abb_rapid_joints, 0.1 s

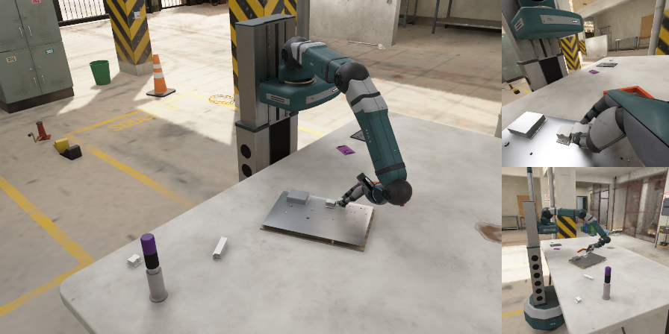R joints 23 84 57 95 -116, 415 -187 52, -69 -30 -66, -36 93 -4, 6, tips 15 32 124, 15 62 125, 7 45 64. Torso joints 716. Base. Camera 1051 -1194 815, -64 60 -48, 70 71 -4
MoveAbsJ [22.6,84.3,56.7,95.4,-115.6], vmax, fine, tool0;
g_MoveTo 6.4;
Set_thumb [15.1,31.7,124.2];
Set_index [15.4,61.7,125.2];
Set_middle [6.7,44.5,64.3];
Set_torso [716.0];
Set_base [0.0,0.0,0.0];

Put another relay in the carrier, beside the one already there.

MoveAbsJ [22.5,84.6,56.4,95.3,-115.4], vmax, fine, tool0;
g_MoveTo 0.0;
Set_thumb [15.3,37.0,123.0];
Set_index [15.8,56.2,124.2];
Set_middle [6.7,44.4,64.9];
Set_base [0.1,0.0,0.0];
